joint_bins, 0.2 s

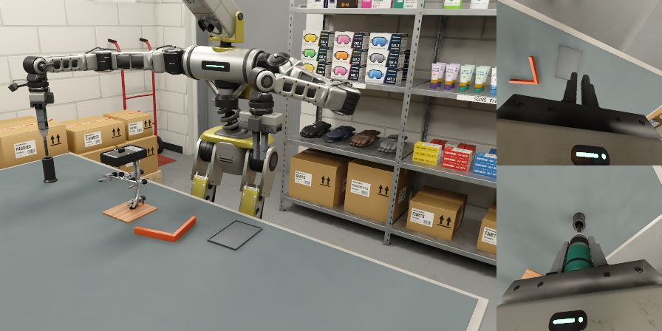R joints 83 72 -81 73 -93 91 -134, 451 -519 217, 1 -1 -100, -71 -70 1, 34. L joints 58 66 -49 111 -98 105 -141, 399 330 233, 0 1 -100, 0 100 1, 10. Torso joints 437. Base. Camera 1419 835 595, -83 -44 -33, -48 88 2

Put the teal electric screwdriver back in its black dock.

124 128 127 128 128 123 128 0 128 128 128 128 128 128 128 23 128 128 128 128
